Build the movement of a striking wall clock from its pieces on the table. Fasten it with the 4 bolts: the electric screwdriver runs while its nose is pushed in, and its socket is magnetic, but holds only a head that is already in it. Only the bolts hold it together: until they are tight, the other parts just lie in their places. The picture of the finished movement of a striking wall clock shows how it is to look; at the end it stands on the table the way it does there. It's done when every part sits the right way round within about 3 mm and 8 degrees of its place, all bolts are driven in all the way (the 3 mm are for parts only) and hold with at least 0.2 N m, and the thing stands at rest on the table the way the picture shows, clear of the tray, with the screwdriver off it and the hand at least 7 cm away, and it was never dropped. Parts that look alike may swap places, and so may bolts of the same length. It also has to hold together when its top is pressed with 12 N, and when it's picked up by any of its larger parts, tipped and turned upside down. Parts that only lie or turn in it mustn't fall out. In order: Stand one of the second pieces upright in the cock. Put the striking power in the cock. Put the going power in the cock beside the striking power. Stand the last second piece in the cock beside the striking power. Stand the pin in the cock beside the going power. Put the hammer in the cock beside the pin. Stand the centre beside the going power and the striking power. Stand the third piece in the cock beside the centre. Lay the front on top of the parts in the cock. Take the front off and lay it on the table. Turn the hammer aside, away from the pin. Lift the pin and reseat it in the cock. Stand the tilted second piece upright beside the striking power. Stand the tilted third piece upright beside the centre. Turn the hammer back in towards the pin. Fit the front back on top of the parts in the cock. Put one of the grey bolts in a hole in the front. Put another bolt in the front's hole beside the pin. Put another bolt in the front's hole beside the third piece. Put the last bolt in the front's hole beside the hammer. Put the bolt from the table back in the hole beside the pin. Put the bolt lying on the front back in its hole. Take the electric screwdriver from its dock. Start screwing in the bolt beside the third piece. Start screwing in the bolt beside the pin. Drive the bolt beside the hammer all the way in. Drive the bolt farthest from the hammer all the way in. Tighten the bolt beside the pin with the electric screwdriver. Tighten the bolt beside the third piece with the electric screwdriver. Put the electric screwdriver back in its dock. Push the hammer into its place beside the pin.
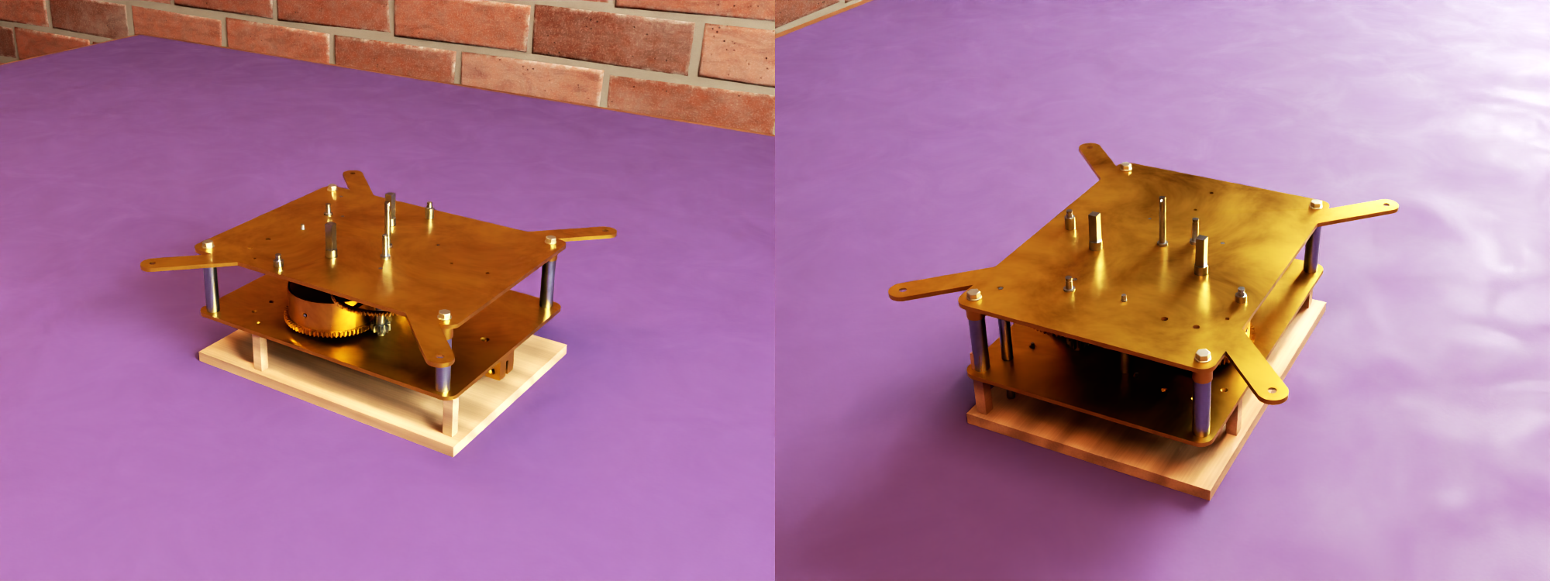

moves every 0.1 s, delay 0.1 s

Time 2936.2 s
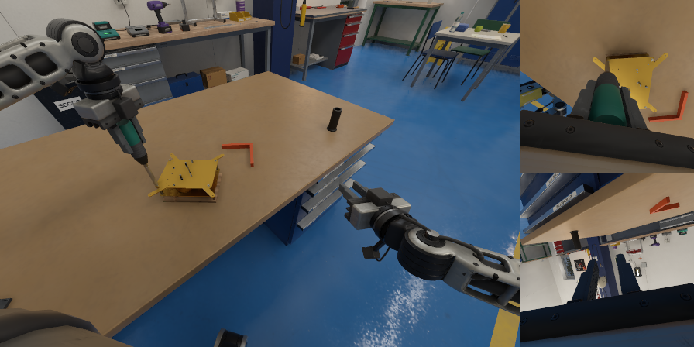C545 R557594332484532593401500483028e621557238 L423573345500600499532501595034e386533285 E514545

L501500500500517500500
L500500500500516500500
L500500500501513500500
L499500500501509500500
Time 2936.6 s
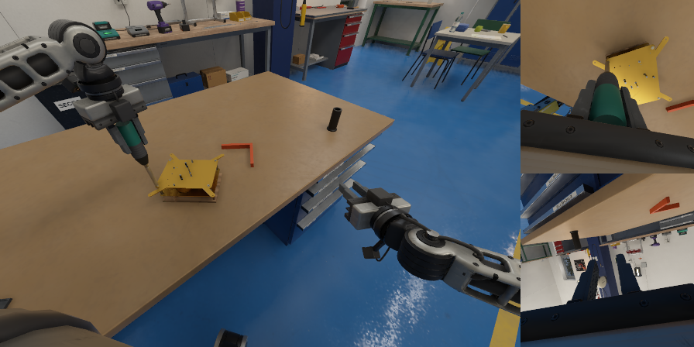C545 R557594332484532593401500483028e621557238 L423573345500600499555501584034e386533286 E514545

L499501500500504500500
L499501501
hold
L499502500
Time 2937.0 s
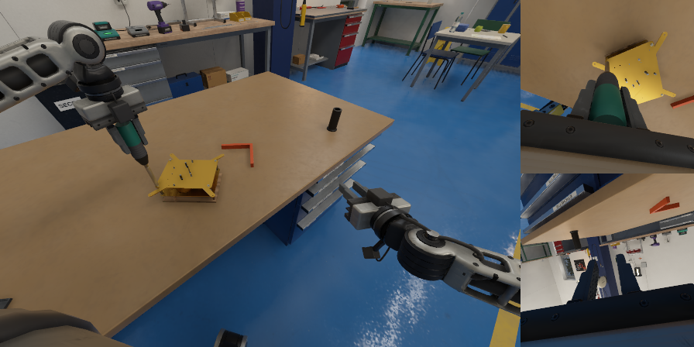C545 R557594332484532594401500483028e621557239 L423574345500600499559500581034e386533285 E514545

hold
hold
hold
hold
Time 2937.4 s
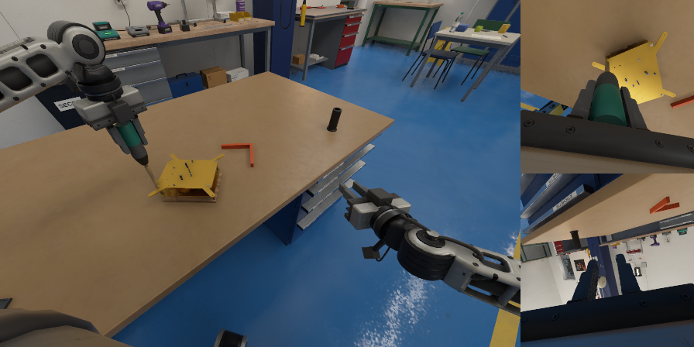C545 R557594332484532594401500483028e621557239 L423574345500600499559500581034e386533285 E514545

hold
L500501500500495501500
L500501500500489501500
L500502500500485500500
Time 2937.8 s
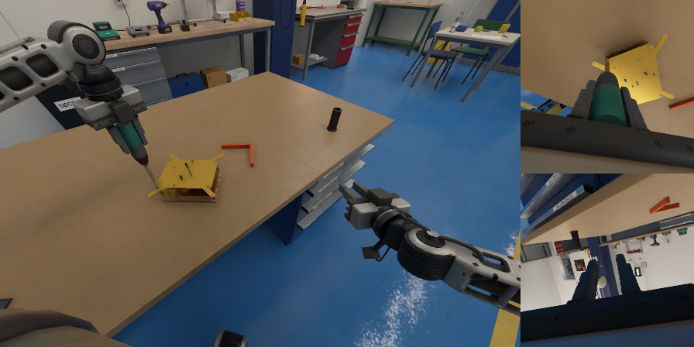C545 R557594332484532593401500483028e621557239 L423573345500600499555500583034e386533285 E514545

L499502500500484500500
L500502500500484500500e499497499
L500502500500483500500
L500501500500483500500
